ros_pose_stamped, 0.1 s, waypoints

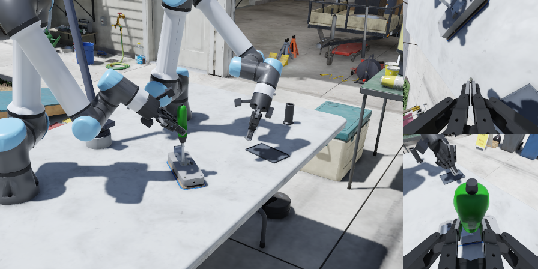R 401 -10 175, 57 55 -61, 70 -72 1, 31. L 542 239 104, 6 -64 -76, -44 67 -60, 2. Camera 1243 -1134 758, -51 76 -40, 83 56 2
right_pose: {position: {x: 0.4006, y: -0.0097, z: 0.1746}, orientation: {x: -0.830, y: -0.341, z: -0.411, w: 0.160}}
right_gripper: {position: 0.0312}
left_pose: {position: {x: 0.5422, y: 0.2395, z: 0.1041}, orientation: {x: 0.222, y: -0.913, z: 0.339, w: 0.051}}
left_gripper: {position: 0.0019}

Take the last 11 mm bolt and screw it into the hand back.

right_pose: {position: {x: 0.4006, y: -0.0100, z: 0.1747}, orientation: {x: -0.829, y: -0.341, z: -0.413, w: 0.161}}
right_gripper: {position: 0.0217}
left_pose: {position: {x: 0.5280, y: 0.2303, z: 0.1039}, orientation: {x: 0.318, y: -0.870, z: 0.363, w: 0.101}}
left_gripper: {position: 0.0000}
